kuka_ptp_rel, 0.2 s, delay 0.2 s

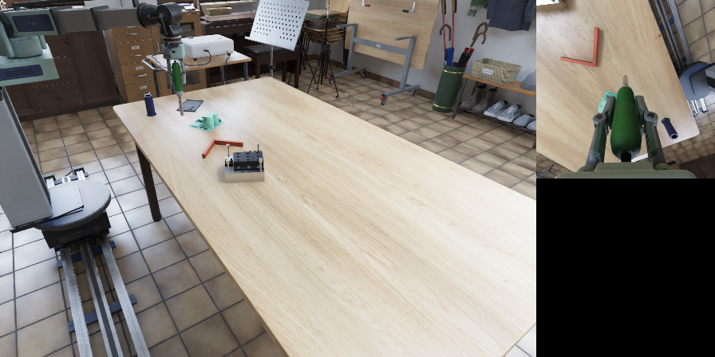R joints 54 96 175 175 0 -96 65, 528 -647 1023, -1 1 -100, -88 48 1, 31. Torso joints 680. Base. Camera 136 -1928 1428, 44 71 -55, 85 -53 1

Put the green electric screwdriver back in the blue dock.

PTP_REL {A1 0.07, A2 0.01, A3 0.0, A4 0.0, A5 0.05, A6 0.00, A7 -0.07}
GRIP(0.4)
SET_base({forward -0.7, left 61.2, turn_left 0.02})
